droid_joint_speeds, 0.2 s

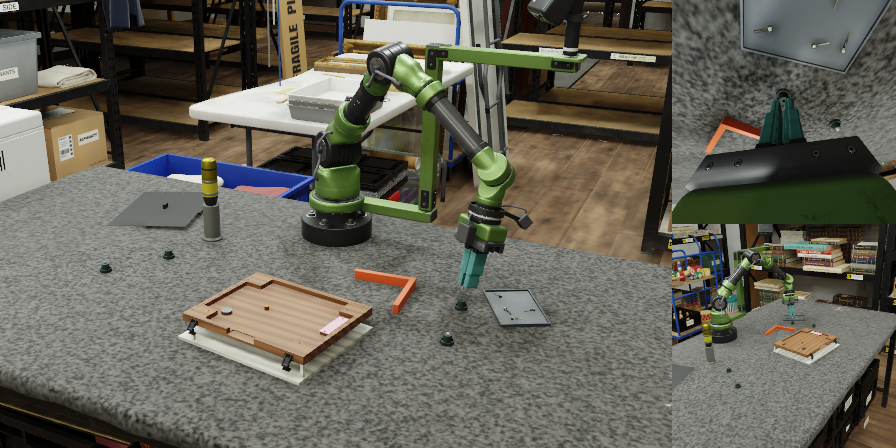R joints -53 38 18 93 -47 66 103, 228 400 58, 19 -12 -97, 59 81 2, 6. Camera 1615 794 731, -84 -41 -36, -44 90 1

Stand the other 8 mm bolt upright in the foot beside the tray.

[-0.02, 0.03, -0.03, 0.07, -0.02, -0.15, 0.13, 1.00]
